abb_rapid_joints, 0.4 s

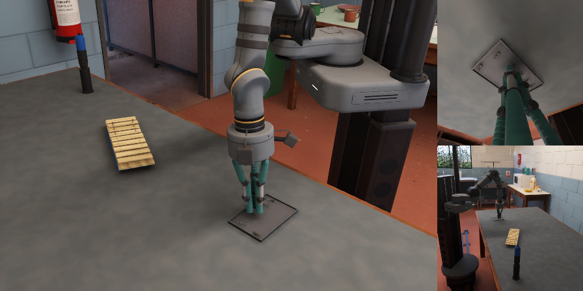R joints -12 -44 47 120 30 15 -18, 368 329 30, -9 10 -99, 59 -79 -13, 10. Torso joints 754. Base. Camera 588 1051 612, -16 -86 -49, -98 17 1
MoveAbsJ [-12.2,-43.8,46.7,120.2,30.4,15.1,-17.9], vmax, fine, tool0;
g_MoveTo 10.0;
Set_torso [753.5];
Set_base [0.0,0.0,0.0];

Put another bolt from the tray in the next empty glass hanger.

MoveAbsJ [-10.9,-45.4,47.6,119.8,32.3,14.4,-19.3], vmax, fine, tool0;
